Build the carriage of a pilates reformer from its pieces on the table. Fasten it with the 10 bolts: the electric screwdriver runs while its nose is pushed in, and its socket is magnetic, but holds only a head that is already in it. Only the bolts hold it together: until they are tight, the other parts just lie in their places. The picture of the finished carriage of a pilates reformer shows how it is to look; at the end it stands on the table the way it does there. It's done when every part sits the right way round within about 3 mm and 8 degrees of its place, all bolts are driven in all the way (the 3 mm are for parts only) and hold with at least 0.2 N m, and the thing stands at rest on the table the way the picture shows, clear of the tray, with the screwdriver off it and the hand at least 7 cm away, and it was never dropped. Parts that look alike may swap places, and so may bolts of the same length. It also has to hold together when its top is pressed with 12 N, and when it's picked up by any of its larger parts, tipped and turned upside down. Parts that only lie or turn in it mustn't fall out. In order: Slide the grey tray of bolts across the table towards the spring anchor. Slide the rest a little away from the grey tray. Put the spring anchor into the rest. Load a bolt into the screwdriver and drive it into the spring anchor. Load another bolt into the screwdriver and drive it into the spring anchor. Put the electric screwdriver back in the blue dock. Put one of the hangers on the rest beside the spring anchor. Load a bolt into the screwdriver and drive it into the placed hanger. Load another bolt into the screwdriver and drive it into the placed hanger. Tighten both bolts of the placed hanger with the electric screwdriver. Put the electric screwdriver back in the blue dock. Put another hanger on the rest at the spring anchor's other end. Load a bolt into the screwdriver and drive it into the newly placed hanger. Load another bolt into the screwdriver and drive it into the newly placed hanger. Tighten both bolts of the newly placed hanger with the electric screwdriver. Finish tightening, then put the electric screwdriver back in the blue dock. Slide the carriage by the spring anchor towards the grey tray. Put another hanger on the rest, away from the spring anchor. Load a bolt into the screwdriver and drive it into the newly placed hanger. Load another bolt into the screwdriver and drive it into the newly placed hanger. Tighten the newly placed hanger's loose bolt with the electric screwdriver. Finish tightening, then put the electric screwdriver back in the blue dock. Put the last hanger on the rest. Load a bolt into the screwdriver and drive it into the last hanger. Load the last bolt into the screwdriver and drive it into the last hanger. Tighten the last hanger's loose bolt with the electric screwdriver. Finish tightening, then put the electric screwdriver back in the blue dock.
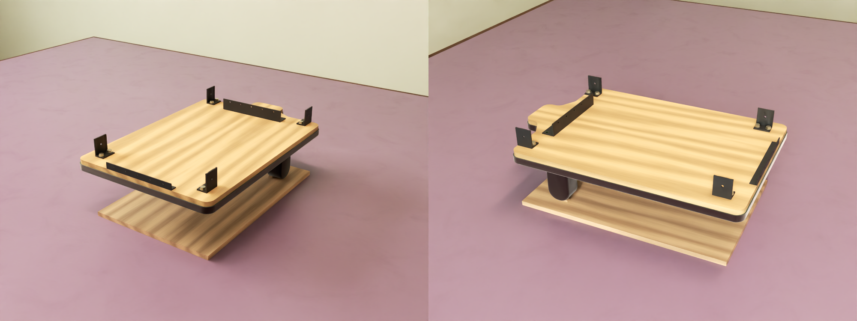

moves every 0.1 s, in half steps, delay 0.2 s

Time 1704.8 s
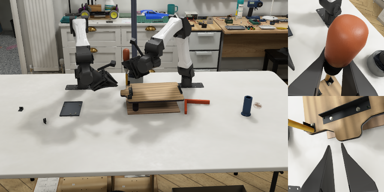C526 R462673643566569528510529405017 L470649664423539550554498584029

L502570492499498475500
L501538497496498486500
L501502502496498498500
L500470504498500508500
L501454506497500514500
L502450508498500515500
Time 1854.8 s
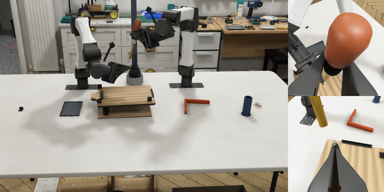C526 R478650647590531529537478410002 L482611663409532526537536586029

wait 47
R504506502509500499500 L506470522
R503500501502500499500 L499480510496504509500
R502496499499500498500 L497486502494502506500
R502496499497500499500 L496490498493502504500
L495494496492500502500
L497494495489500502500
L497494495
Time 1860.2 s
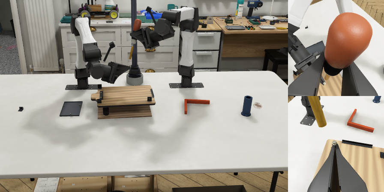C526 R478650647590531529537478410002 L482612663409533526537536586029

L498494497490500503500
L497494495
L494498494495502503500
L492500491498502504500
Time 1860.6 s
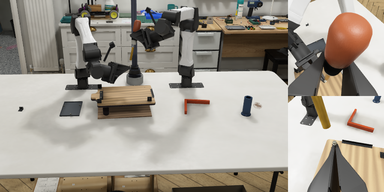C526 R478650647590531529537478410002 L482613663409535524537536586029

L490504487499502503500
L488508484
L488508484499502503500
L490504487499502503500
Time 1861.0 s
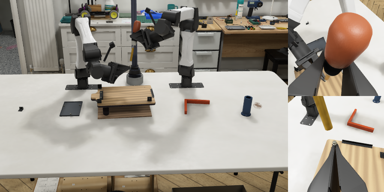C526 R478650647590531529537478410002 L481614662410536524537536586029

L491500489
L493496492499504505500
hold
hold
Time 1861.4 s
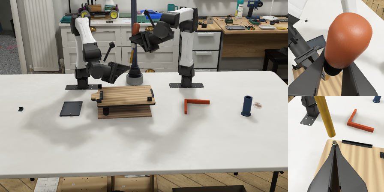C526 R478650647590531529537478410002 L481616660410537524537533587029

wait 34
L498480504494504510500
L500468512497506514500
L502464515495508515500
L503462517494508517500
hold
L504462519492510518500
hold
hold
hold
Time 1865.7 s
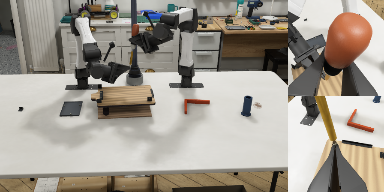C526 R478650647590531529537478410002 L480617660410537524537532587029

hold
hold
hold
hold
hold
hold
hold
hold
hold
hold
hold
hold
L503464517493508516500
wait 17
L503468512492506514500
L503472510492504510500
L503474510
hold
L503474510489504509500
L503476510
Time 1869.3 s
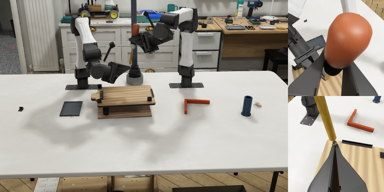C526 R478650647590531529537478410002 L480617660410537525538534586029

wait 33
L500480504493504509500
L497486499500504507500
R501488502500500496500 L492500491503502505500
R501470506500498488500 L490518480503500498500
R503448512499496479500 L489538469504496491500
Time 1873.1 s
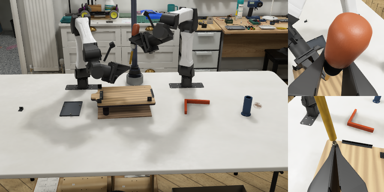C526 R478650647590531529537478410002 L480617660410537525538534586029

R503426517500492469500 L488560460503492482500
R502406522503490461500 L490576455500490477500
R500388528505488453500 L490592448500488469500
R500374531503486447500 L490608443500486465500
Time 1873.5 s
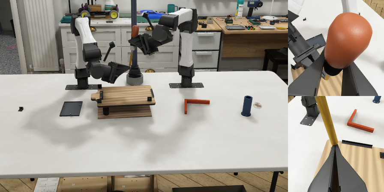C526 R478650647591531529537478410002 L480619659411538525538532587029

R498364532506486443500 L491614442501484462500
R497360534505484441500 L491614442500484461500
R497360534 L491614442
L492614444
